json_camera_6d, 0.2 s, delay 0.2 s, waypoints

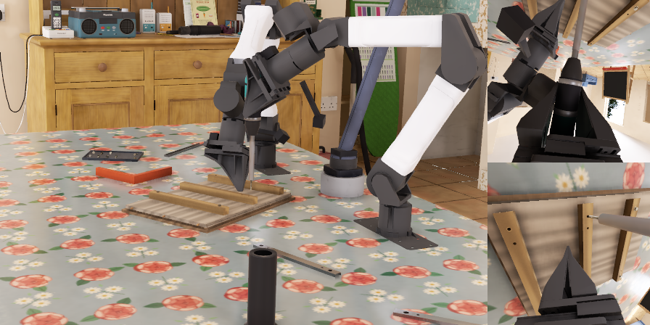R -6 52 1743, -17 97 -17, -42 -22 -88, 0. L 17 -104 1653, -76 45 47, -44 18 -88, 34. Camera 473, 2 -97 -22
{"right": {"position": [-0.006, 0.052, 1.743], "rotation": [0.890, 0.080, -0.449, -0.423, -0.225, -0.878], "gripper": 0.000}, "left": {"position": [0.017, -0.104, 1.653], "rotation": [0.482, 0.874, -0.060, -0.440, 0.183, -0.879], "gripper": 0.034}}

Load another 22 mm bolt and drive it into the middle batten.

{"right": {"position": [-0.008, 0.055, 1.740], "rotation": [0.886, 0.077, -0.458, -0.428, -0.245, -0.870], "gripper": 0.000}, "left": {"position": [0.014, -0.102, 1.654], "rotation": [0.482, 0.874, -0.060, -0.440, 0.183, -0.879], "gripper": 0.025}}
